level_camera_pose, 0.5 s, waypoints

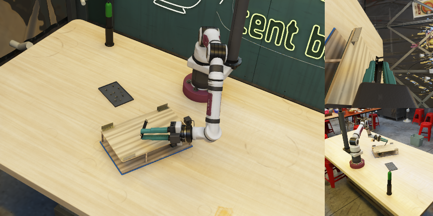R -2 1168 1177, -98 19 11, -16 -96 23, 15. Camera 1301, 4 66 75, 100 -5 0
R500792544402519511484404523015

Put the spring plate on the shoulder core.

R507803535403522489478402498000
